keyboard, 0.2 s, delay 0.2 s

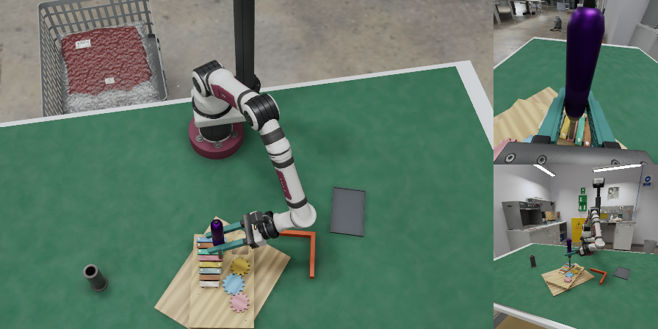R -100 1350 552, -93 35 -14, -15 0 99, 30. Camera 1504, -1 87 50, 100 1 0

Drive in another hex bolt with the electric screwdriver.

> x30
